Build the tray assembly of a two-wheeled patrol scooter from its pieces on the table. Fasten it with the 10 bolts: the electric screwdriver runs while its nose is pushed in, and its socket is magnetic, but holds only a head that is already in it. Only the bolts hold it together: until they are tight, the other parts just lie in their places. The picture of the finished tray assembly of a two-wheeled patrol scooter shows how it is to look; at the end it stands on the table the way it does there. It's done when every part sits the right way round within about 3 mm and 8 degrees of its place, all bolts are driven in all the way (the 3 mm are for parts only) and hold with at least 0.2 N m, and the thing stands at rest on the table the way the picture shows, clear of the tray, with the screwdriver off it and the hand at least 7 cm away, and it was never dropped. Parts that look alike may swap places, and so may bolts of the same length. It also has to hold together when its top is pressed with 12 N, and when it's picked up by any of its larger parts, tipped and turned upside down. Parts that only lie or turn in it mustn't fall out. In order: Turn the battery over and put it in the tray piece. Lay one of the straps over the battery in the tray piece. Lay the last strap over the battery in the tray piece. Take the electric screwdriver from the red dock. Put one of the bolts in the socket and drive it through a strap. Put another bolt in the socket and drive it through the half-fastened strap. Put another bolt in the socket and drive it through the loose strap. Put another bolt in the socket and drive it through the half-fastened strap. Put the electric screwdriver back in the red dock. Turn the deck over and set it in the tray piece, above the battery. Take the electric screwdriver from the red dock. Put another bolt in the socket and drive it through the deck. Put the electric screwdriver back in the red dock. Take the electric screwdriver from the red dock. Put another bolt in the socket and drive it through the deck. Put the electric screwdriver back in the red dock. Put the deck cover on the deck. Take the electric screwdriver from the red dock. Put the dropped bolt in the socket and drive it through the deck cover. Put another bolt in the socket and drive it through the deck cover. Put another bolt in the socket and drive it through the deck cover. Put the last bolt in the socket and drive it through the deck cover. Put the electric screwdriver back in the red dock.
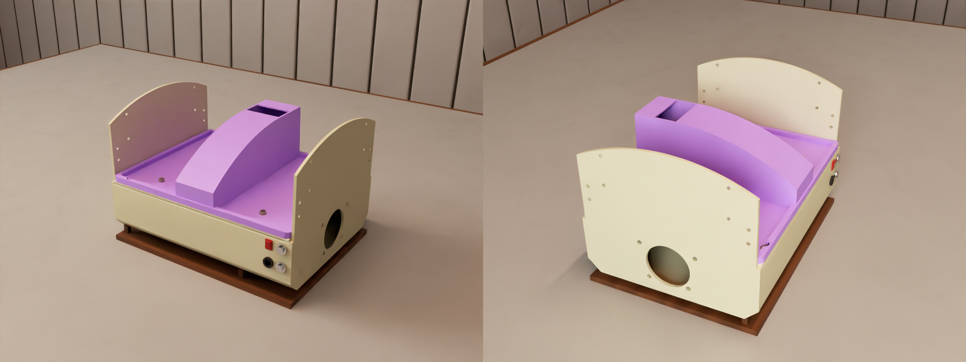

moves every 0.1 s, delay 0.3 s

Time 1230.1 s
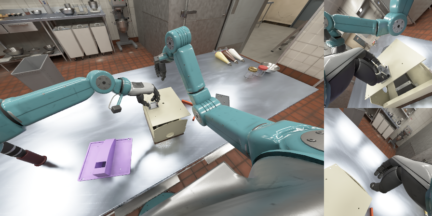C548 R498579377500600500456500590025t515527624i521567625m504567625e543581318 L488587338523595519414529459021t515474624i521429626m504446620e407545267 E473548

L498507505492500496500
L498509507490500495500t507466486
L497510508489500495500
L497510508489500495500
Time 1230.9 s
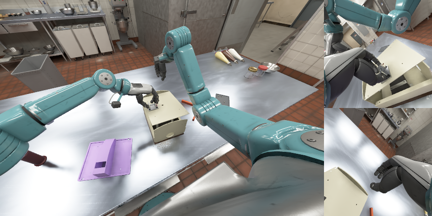C548 R498579377500600500456500590025t515527624i521567625m504567625e543581318 L486593341529596503415527454021t516474624i521429626m504446620e414552270 E473548

L500516500501500500500
L501513498505500501500e494505498
L501510497508500502500
L500508496509500502500
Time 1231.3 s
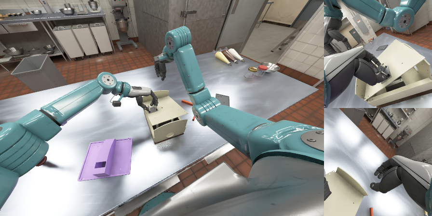C548 R498579377500600500456500590025t515527624i521567625m504567625e543581318 L486599342533594493417526451021t516474624i521429626m504446620e420557271 E473548

L501507496509500502500
L502507497509500502500
L502508497509500502500
L501507496508500502500
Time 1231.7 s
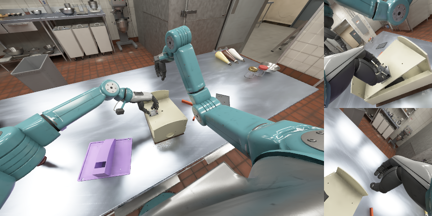C548 R498579377500600500456500590025t515527624i521567625m504567625e543581318 L486606341529596502416527454021t516474624i521429626m504446619e417558269 E473548

L501504497506500501500m500499501
hold
hold
hold
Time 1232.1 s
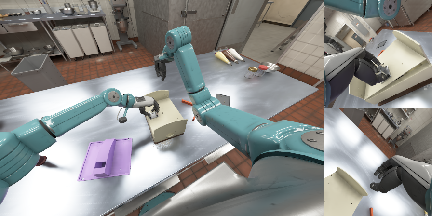C548 R498579377500600500456500590025t515527624i521567625m504567625e543581318 L487610340525596514414528457021t515474624i521429626m504446619e413560267 E473548

hold
L500498499
hold
hold
hold
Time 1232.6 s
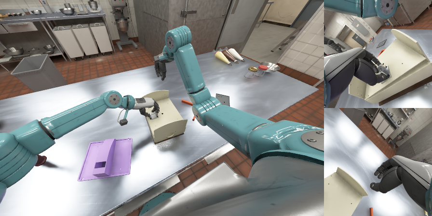C548 R498579377500600500456500590025t515527624i521567625m504567625e543581318 L487611340524596516414529458021t515474624i521429626m504446620e413560267 E473548

hold
hold
hold
Lm501500500
hold
hold
hold
Lm499500500
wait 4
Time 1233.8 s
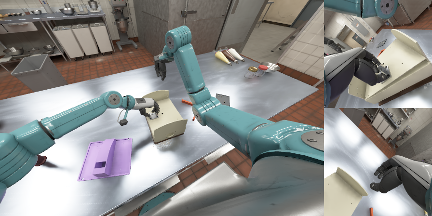C548 R498579377500600500456500590025t515527624i521567625m504567625e543581318 L487611340524596516414529458021t516474624i521429626m505446620e413560267 E473548

Lt506466487m500499501
hold
hold
Lt507466486
hold
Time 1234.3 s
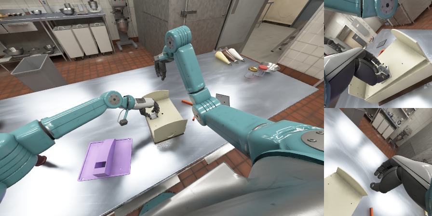C548 R498579377500600500456500590025t515527624i521567625m504567625e543581318 L487611340524596516414529458021t515474624i521429626m504446620e413560267 E473548

hold
hold
hold
hold
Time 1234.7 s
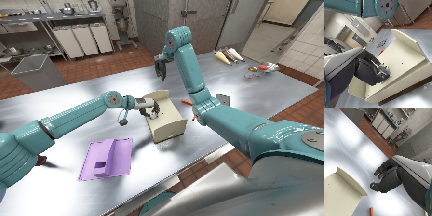C548 R498579377500600500456500590025t515527624i521567625m504567625e543581318 L487611340524596516414529458021t516474624i521429626m504446620e413560267 E473548

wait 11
Lm501500500
hold
Lt506466487
hold
Lm499500500
Lt506466486
hold
hold
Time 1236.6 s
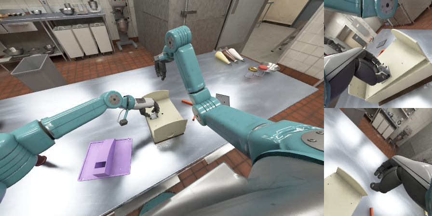C548 R498579377500600500456500590025t515527624i521567625m504567625e543581318 L487611340524596516414529458021t516474624i521429626m505447620e413560267 E473548

hold
Lt506466487m500498501
Lm500499501
hold
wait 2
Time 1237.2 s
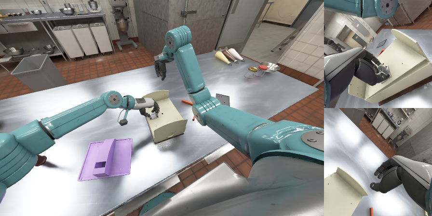C548 R498579377500600500456500590025t515527624i521567625m504567625e543581318 L487611340524596516414529458021t515474624i521429626m504446620e413560267 E473548

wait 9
Lm500500499
hold
hold
Lm500499501
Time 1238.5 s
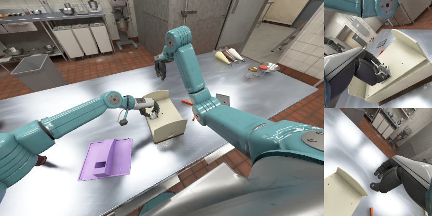C548 R498579377500600500456500590025t515527624i521567625m504567625e543581318 L487611340524596516414529458021t515474624i521429626m504446620e413560267 E473548

hold
hold
Lt507466486
hold
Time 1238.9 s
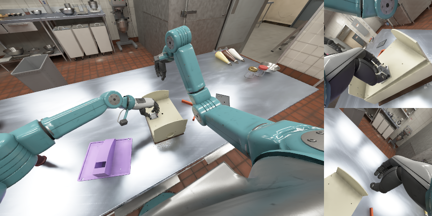C548 R498579377500600500456500590025t515527624i521567625m504567625e543581318 L487611340524596516414529458021t515474624i521429626m504446620e413560267 E473548

hold
hold
hold
hold
hold
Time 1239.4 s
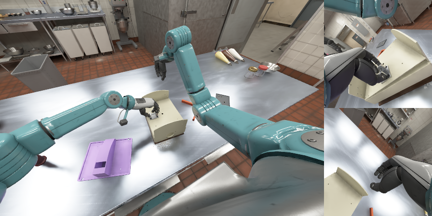C548 R498579377500600500456500590025t515527624i521567625m504567625e543581318 L487611340524596516414529458021t516474624i521429626m504446620e413560267 E473548

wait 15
Lm501500500
Lt506466487
hold
hold
Lm499500500
hold
hold
hold
hold
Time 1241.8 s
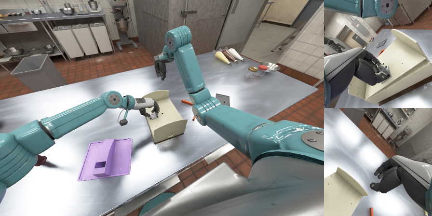C548 R498579377500600500456500590025t515527624i521567625m504567625e543581318 L487611340524596516414529458021t515474624i521429626m505447620e413560267 E473548

Lm500498501
hold
Lm500499500
hold
hold
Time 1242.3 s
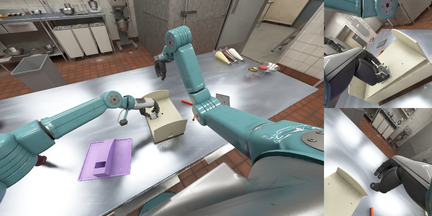C548 R498579377500600500456500590025t515527624i521567625m504567625e543581318 L487611340524596516414529458021t515474624i521429626m504446620e413560267 E473548

hold
hold
hold
hold
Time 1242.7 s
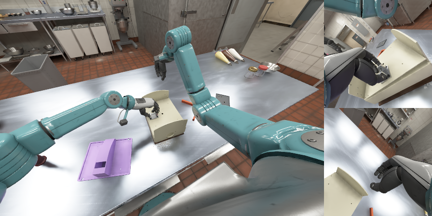C548 R498579377500600500456500590025t515527624i521567625m504567625e543581318 L487611340524596516414529458021t515474624i521429626m504446620e413560267 E473548

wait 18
L500498499501500499500
L500499499503500500500
L500500499503500500500
L500500499503500500500m500499501
L500501498503500500500
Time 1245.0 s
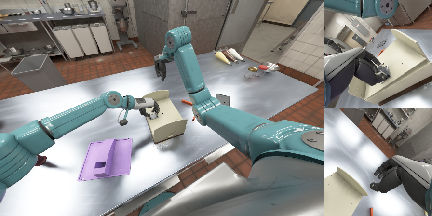C548 R498579377500600500456500590025t515527624i521567625m504567625e543581318 L487611340524596516414529458021t515474624i521429626m504446620e413560267 E473548

L500501498503500500500t507466486
L500500498
L500499499502500499500
L500498499
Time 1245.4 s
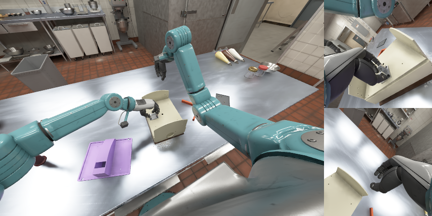C548 R498579377500600500456500590025t515527624i521567625m504567625e543581318 L487612340522595520413529459021t515474624i521429626m504446620e412560267 E473548

hold
L500497499500500499500
Lm501500500
hold
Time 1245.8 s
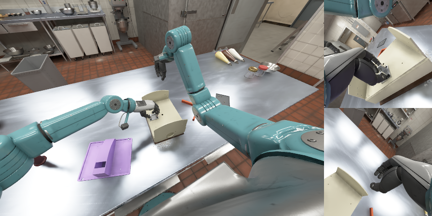C548 R498579377500600500456500590025t515527624i521567625m504567625e543581318 L487613340522595523413530460021t516474624i521429626m504446620e411561266 E473548

hold
hold
L500498500m499500500
L501499500
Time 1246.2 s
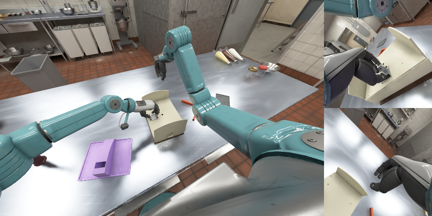C548 R498579377500600500456500590025t515527624i521567625m504567625e543581318 L487612340522595522413529460021t516474624i521429626m505446620e411560266 E473548

L501500501
L501501500t506466487m500499501
L500501500
L499501499t506466486
L499502499
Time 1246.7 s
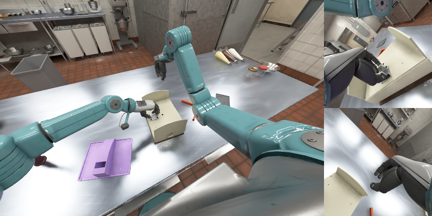C548 R498579377500600500456500590025t515527624i521567625m504567625e543581318 L487613340522595522413529460021t516474624i521429626m504446620e412561266 E473548

L500503500m500499500
L501503500
L500498500
hold
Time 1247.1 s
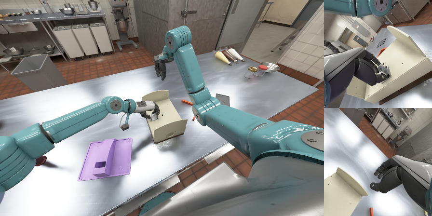C548 R498579377500600500456500590025t515527624i521567625m504567625e543581319 L487614340522595522413530460021t515474624i521429626m504446620e412562266 E473548

hold
hold
hold
hold
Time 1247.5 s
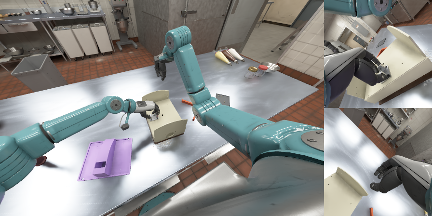C548 R498579377500600500456500590025t515527624i521567625m504567625e543581318 L487614340522595522413529460021t516474624i521429626m504446620e412562266 E473548

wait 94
L501500500500500500500t505472491i499529489
Lt502489497i499512497
Lt499500500i499500500
Lt499501500i499499500m500498500
Lt500501500i500498500m500497500
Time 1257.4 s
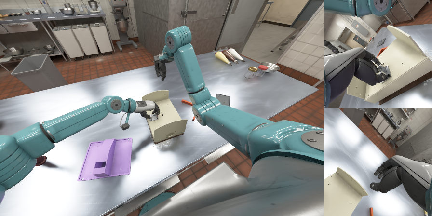C548 R498579377500600500456500590025t515527624i521567625m504567625e543581319 L487614340521595522413529460021t516474624i523429626m504446620e412561266 E473548

Lt500501500i500498500m500497501
Lt500504500i500495500m500492502
Lt500510499i499491499m500482504
Lt500514499i499487499m500471505
Lt500510500i500492500m500469506
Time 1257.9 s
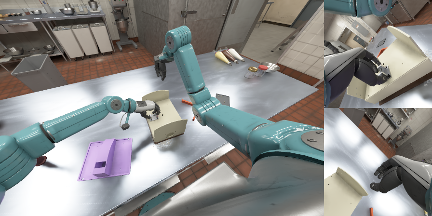C548 R498579377500600500456500590025t515527624i521567625m504567625e543581319 L487614340522595522413529460027t515478624i522426626m504444619e412561266 E473548

Li500498500m500465505
Lt500501501i500502500m499461504
Lm499459503
Lt500499500m498457502
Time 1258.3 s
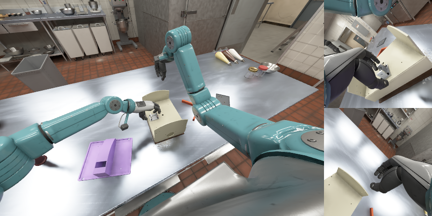C548 R498578377500600500456500590025t515527624i521567625m504567625e544581319 L486614340522595522413529459051t515490624i521414626m505434620e412562266 E473548

Lm498455501
Li500502500m497453500
Lm497453500
hold
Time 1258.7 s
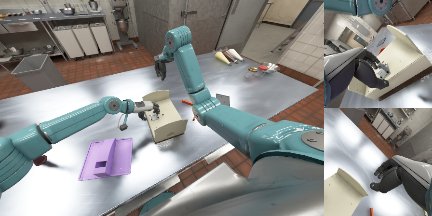C548 R498578377500600501456500590025t515527624i521567625m504567625e544581319 L485614340521595522414529459053t515490625i521414625m505429621e411562266 E473548

Li500506500m497454499
Li499508500
Li499509500m498455498
Li499510500
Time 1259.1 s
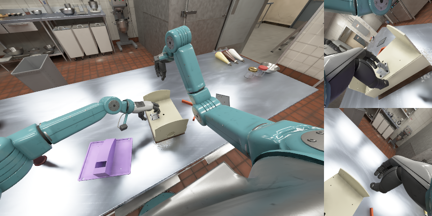C548 R498578377500600500456500590025t515527624i521567625m504567625e544581319 L485614340521595522414529459057t515490624i521411625m504425623e411562266 E473548

Li500511500
Li500512500m499455498
Li500513500
L510498502i499514500
L510489502i499515499m499455498
L511477503i499516499
L509468502i500509500m500477498
L502459501i500494501m501522503
L500454499i500491501m501530503e494469503
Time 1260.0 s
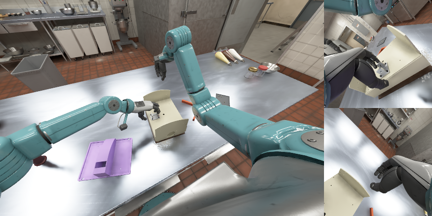C548 R498578377500600500456500590025t515527624i521567625m504567625e544581319 L486612340522595523414530459061t515490624i521416625m503411626e411561266 E473548

L501453498m501524501
L501455499i500497500
L499459500m500504500
L498467501i500499500m500502500
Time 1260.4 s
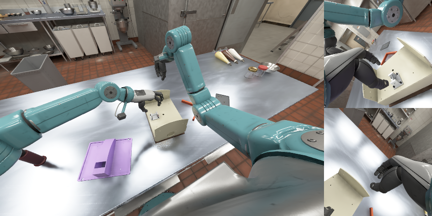C548 R498579377500600500456500590025t515527624i521567625m504567625e543581319 L488596341522595522413529460063t515490624i521420626m504405626e410551268 E473548

L499476501
L500487501e500490500
L500496500
hold
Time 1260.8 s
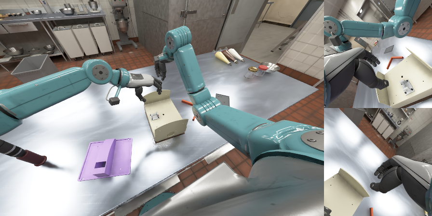C548 R498579377500600500456500590025t515527624i521567625m504567625e543581319 L487578340522595522413529460059t515490624i521417626m504416625e408541268 E473548

hold
hold
hold
hold
hold
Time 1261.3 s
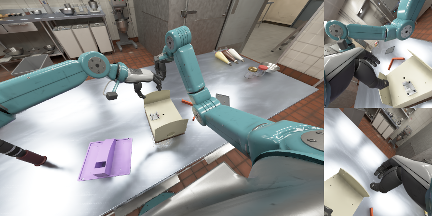C548 R498579377500600500456500590025t515527624i521567625m504567625e543581319 L487575340522595522413529460058t515490624i521417626m504416625e408539268 E473548

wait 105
E504499
E522497
E551494
E584490
E613487
E634484
E644483
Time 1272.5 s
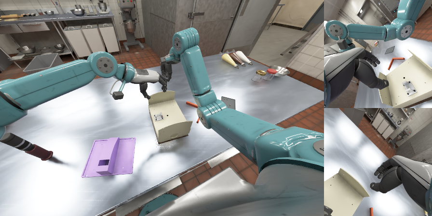C547 R510579377500600500463500593025t515527624i521567625m504567625e551581314 L497575341524595520410529467058t515490624i521417626m504416625e412539276 E478548

E643483
E629485
E605488
E572492
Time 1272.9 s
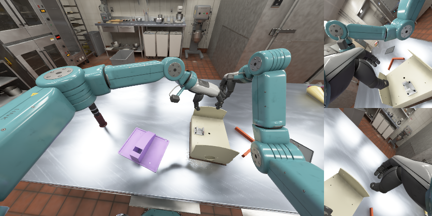C544 R584580349500600500517500599025t515527624i521567625m504567625e586583275 L554576325531595505406529518058t515490624i521417626m504416625e447540313 E509544

hold
hold
hold
hold
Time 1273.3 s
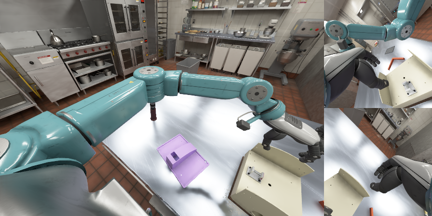C540 R630581293500600500562500579025t515527624i521567625m504567625e597584227 L593578287529595490426529561058t515490624i521417626m504416625e493541327 E537541

hold
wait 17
L495500505498497501500
L486500513496493502500t500501500i500499500
L476501524493488502500t500506500i500494500m500494500
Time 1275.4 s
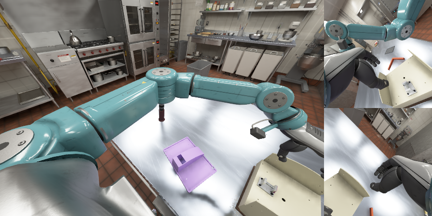C540 R634581285500600500566500575025t515527624i521567625m504567625e596584221 L596578281529595488430529565058t515490624i521417626m504416625e499541327 E541540

L468503532490484503500t500512500i500488500m500488500
L464503536488482504500t500516500i500484500m500484500e453493523
L464502535488481505500t500515499m500485500
L463500535488480505500i500492499
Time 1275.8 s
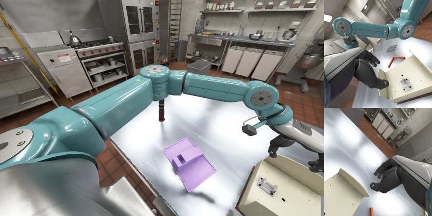C540 R634581285500600500566500575025t515527624i521567625m504567625e596584221 L590578287528595486423531556062t515492624i521415626m504415625e492541332 E541540

L462500536488480505500
L462500537488481505500
L463500537488481505500e453497504
L462501537489481505500
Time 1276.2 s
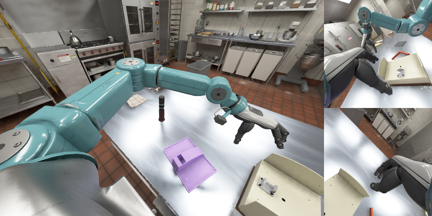C540 R634581285500600500566500575025t515527624i521567625m504567625e596584221 L577579300528594478411534530095t515509624i521398626m504398626e471538341 E541540

L461501537489481505500
L461502537488481504500
L461503538488481503500
L461503537489481501500e456502490
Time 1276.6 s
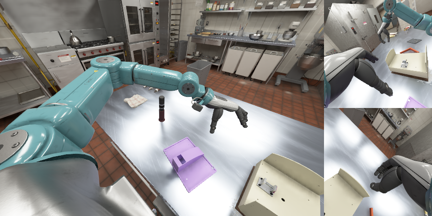C540 R634582285500600500566500575025t515527624i521567625m504567625e596584221 L559579318530590469405529493096t515511623i521397625m504395626e450538343 E541540

L461503536489481499500
L461502536490481496500
L460502536491481494500
L460502535491481493500
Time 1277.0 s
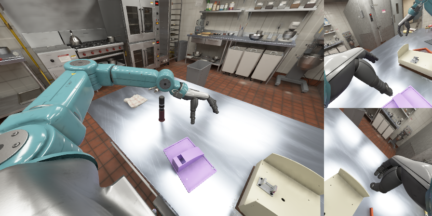C540 R634581285500600500566500575025t515527624i521567625m504567625e596584221 L542579334536586463410521462096t515511623i521397625m504395626e430539340 E541540

L460503537491480492500
L460503537491480491500
L460502535491481491500
L461502533492481491500
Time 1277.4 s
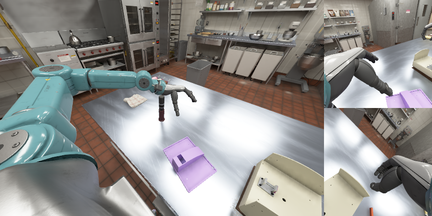C540 R634581285500600500566500575025t515527624i521567625m504567625e597584221 L525579349553576464427520435096t515511623i521397625m504395626e412541332 E541540

L462503534492480491500
L462503534491480491500
L463503532491481492500
L466504529492482492500
